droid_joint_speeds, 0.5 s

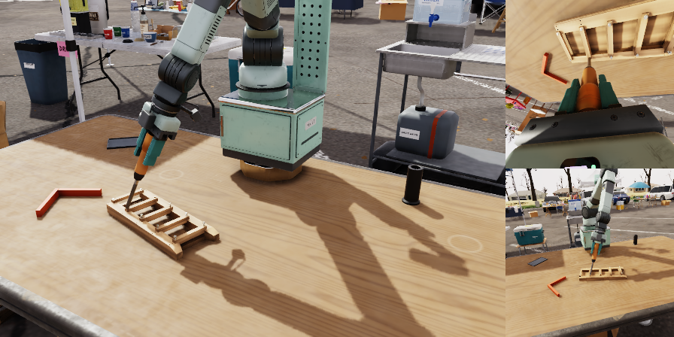R joints -27 38 -33 125 -8 7 26, 442 -106 177, 25 -34 -91, 30 92 -26, 34. Camera 1232 675 616, -78 -47 -40, -52 86 0

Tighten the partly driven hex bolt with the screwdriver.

[-0.15, -0.10, -0.09, 0.06, -0.01, 0.07, 0.04, 1.00]
